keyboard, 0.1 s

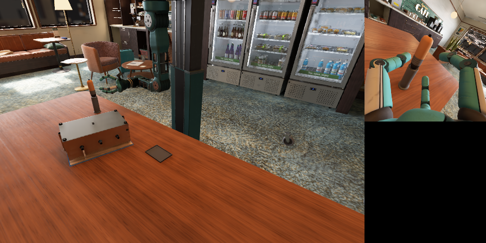R -515 441 1219, -98 2 -20, -20 3 98, 70, tips 0 -44 153, 37 21 153, -37 22 152. Base. Camera 616, 0 50 87, 100 -1 0

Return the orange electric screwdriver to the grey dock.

> d3 w1 x1
